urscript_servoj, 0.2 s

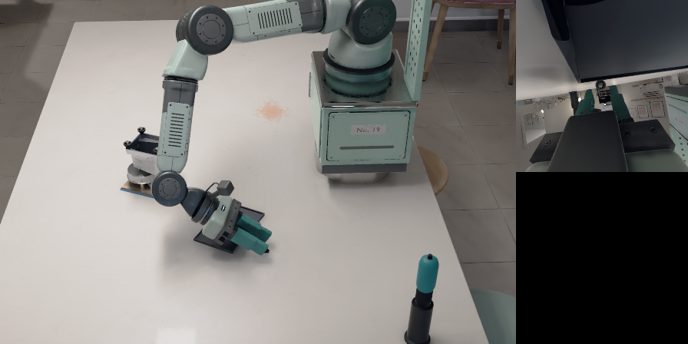R joints -18 82 29 79 12 67 38, 236 327 30, -84 18 -50, -21 -98 0, 32. Camera 282 1589 1091, -3 -82 -57, -100 4 -1
servoj([-0.3127, 1.4296, 0.5080, 1.3851, 0.2058, 1.1638, 0.6608])
rq_move(168)

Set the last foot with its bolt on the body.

servoj([-0.3056, 1.4687, 0.5176, 1.3418, 0.2172, 1.2278, 0.6529])
